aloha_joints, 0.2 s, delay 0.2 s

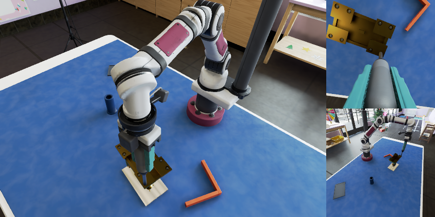R joints -11 36 59 -31 102 -25, 473 98 278, 1 2 -100, -9 100 2, 33. Camera 628 296 724, -51 -46 -73, -68 73 2
[-0.197, 0.624, 1.037, -0.536, 1.773, -0.442, 0.41]

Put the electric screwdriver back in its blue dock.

[-0.200, 0.628, 1.010, -0.563, 1.821, -0.459, 0.29]
